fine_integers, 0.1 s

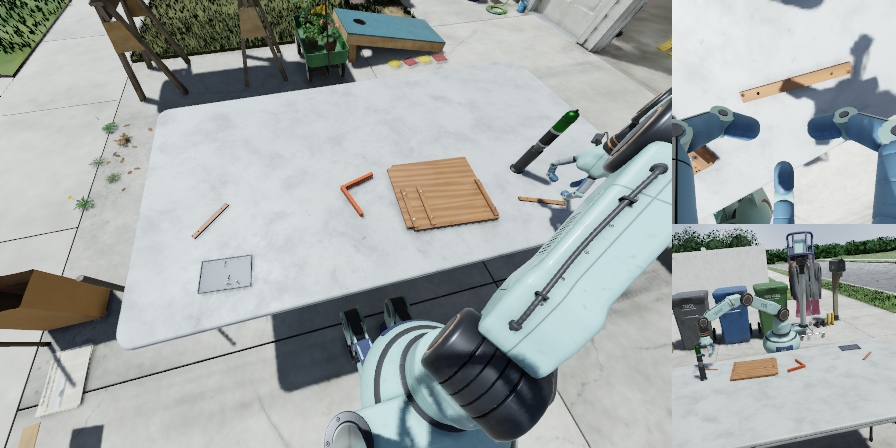R 282 -579 99, 0 -1 -100, -93 -38 0, 44, tips 0 -30 132, 26 15 133, -26 15 133. Base. Head -14 62. Camera 41 194 650, 46 -11 -88, -24 -97 0
28214,-57898,9862,26041,-17488,30,4384,0,-3013,13235,2581,1463,13273,-2601,1486,13267,0,0,0,-2446,10811

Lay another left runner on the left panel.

28287,-57814,9712,26194,-17261,28,4377,0,-3022,13237,2594,1464,13265,-2554,1527,13255,0,0,0,-2471,10793
